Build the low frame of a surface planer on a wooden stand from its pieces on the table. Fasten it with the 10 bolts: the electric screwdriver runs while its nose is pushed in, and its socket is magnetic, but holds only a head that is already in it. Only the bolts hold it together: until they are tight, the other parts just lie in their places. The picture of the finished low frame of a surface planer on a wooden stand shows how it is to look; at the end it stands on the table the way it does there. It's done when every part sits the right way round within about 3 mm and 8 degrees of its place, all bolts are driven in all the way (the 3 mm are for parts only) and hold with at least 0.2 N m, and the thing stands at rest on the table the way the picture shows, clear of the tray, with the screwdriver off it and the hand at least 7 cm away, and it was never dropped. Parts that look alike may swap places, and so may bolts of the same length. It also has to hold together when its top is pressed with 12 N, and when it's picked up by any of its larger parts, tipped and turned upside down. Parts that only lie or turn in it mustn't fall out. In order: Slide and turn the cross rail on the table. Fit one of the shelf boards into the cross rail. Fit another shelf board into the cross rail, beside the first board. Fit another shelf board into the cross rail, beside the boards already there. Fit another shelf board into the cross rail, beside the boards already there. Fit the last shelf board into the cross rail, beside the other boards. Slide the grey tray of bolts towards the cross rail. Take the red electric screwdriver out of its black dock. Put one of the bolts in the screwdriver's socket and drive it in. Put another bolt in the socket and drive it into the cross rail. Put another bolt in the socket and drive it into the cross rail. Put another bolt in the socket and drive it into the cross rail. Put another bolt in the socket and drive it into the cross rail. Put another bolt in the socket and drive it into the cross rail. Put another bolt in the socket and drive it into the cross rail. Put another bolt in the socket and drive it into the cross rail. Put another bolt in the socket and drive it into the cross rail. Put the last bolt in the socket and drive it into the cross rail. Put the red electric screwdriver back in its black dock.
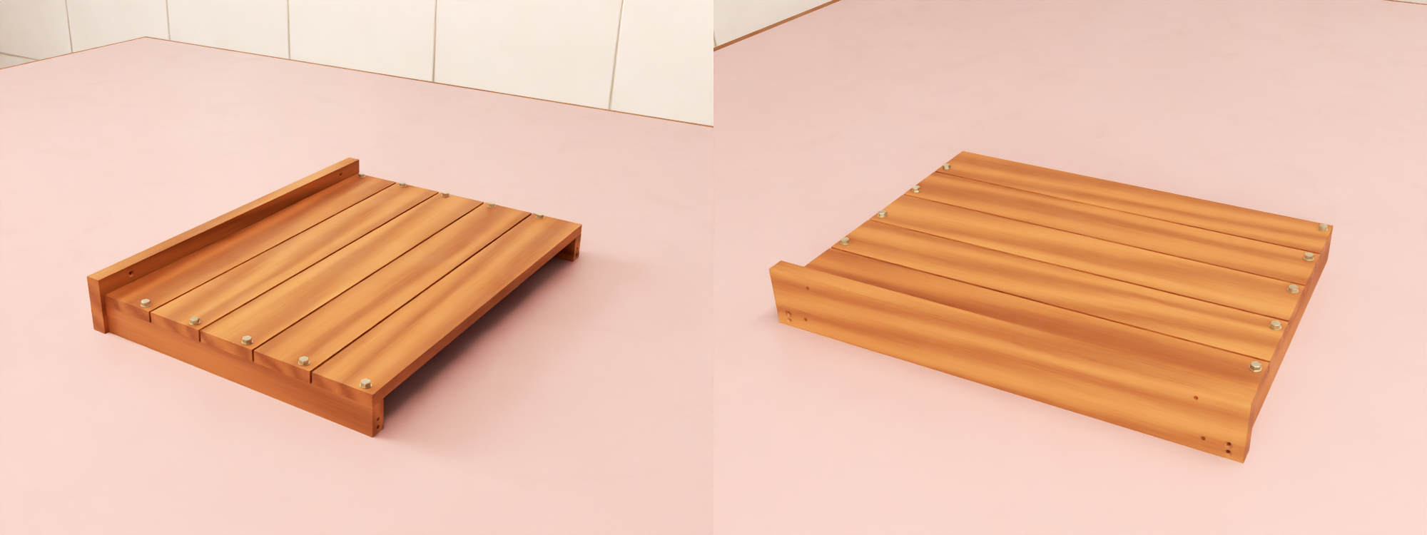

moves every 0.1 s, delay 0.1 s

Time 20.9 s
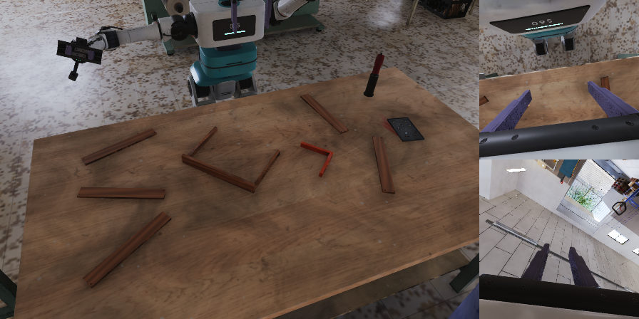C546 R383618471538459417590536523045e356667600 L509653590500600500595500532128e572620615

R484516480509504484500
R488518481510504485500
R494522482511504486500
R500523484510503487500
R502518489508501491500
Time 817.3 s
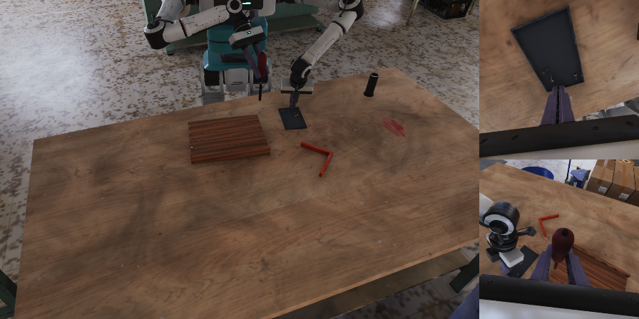C546 R520670530540571441417500444029e422642554 L558729564503593537400500507002e604626579

hold
hold
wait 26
L500500500498500500500
L499501498496500500500
L498502496492500500500e509501508
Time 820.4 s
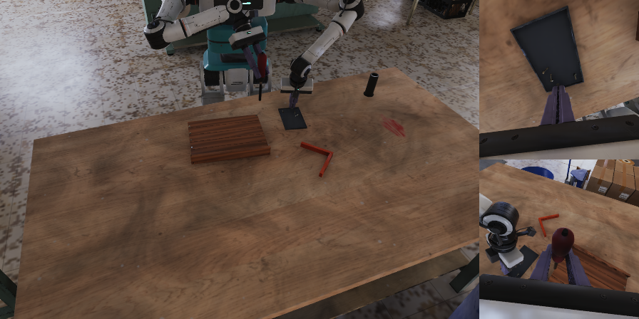C546 R520670530540571441417500444029e422642554 L557729564503593535400500507002e605625579

L497502495488500501500e514504512
Re500500500 L496502494485500501500
L495503493483500501500
L495504495485500501500
L496504495488500501500
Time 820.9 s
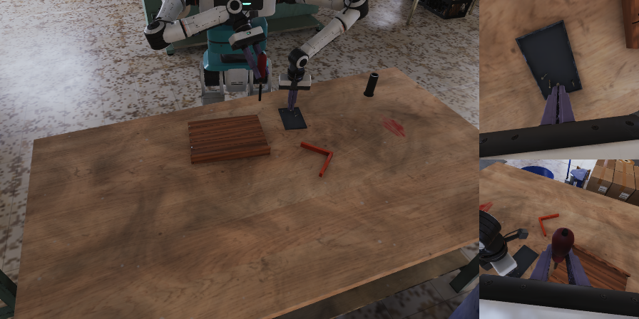C546 R520670530540570441417500444029e422642554 L555731560501599510400500507002e611626585

L497506497492500501500e505507506
Re500500500 L498506499496500501500
L500504500498500500500e503507503
L500503500499500500515
L501503501500500500507
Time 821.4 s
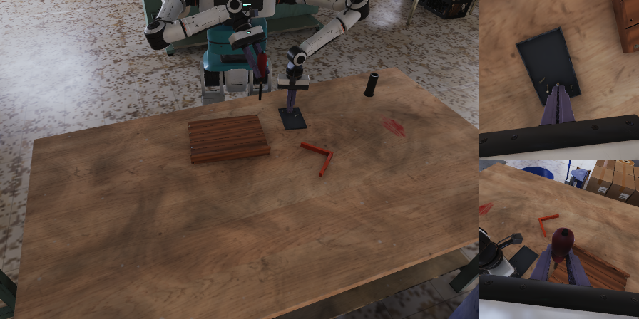C546 R520671530540571442417500444029e422642554 L554733559500600499400500507002e613628588

hold
hold
hold
hold
L500500500
